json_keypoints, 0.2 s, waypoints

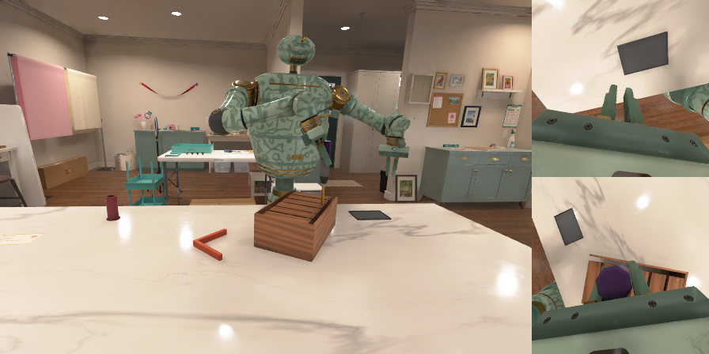R 496 -53 271, 17 42 -89, 93 -37 1, 30. L 379 330 188, 0 -1 -100, -64 -77 1, 13. Base. Camera 1278 -523 417, -93 30 -23, 31 95 2
{"right": {"points": [475.1, -103.7, 378.1, 472.8, -44.2, 270.9, 519.2, -62.7, 271.3]}, "left": {"points": [379.4, 330.3, 307.7, 368.3, 316.8, 187.8, 389.7, 342.2, 187.6]}, "base": [0.0, 0.0, 0.000]}

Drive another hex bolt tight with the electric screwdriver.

{"right": {"points": [474.8, -104.0, 372.4, 486.1, -49.7, 265.5, 505.0, -57.3, 265.6]}, "left": {"points": [379.8, 330.5, 307.4, 368.7, 317.1, 187.5, 390.0, 342.5, 187.3]}, "base": [-0.1, 0.1, 0.001]}
